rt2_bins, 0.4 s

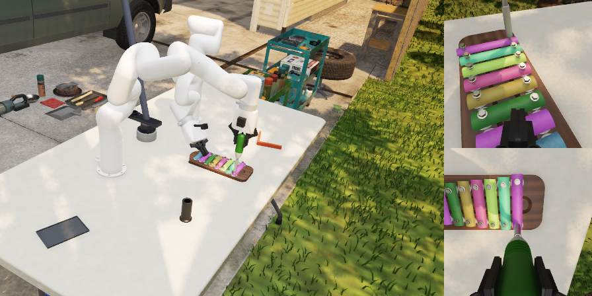R 518 -32 189, 0 -6 -100, 100 3 0, 35. L 330 -1 49, 78 -25 -57, -31 -95 0, 0. Camera 1058 -1475 1010, -35 80 -49, 88 46 12

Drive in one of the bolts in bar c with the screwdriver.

0 128 134 125 117 129 128 182 128 128 128 128 128 128 252
